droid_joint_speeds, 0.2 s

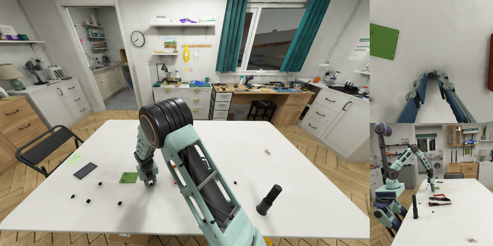R joints -41 43 1 104 -5 25 16, 427 344 25, 12 6 -99, 51 -86 0, 25. Torso joints 327. Base. Head 1 33. Camera 9 136 724, 84 1 -54, 1 -100 0

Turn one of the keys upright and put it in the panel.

[0.00, 0.00, 0.00, 0.00, 0.00, 0.00, 0.00, 0.93, 0.000, 0.000, 0.000, 0.00, 0.00, 0.00]
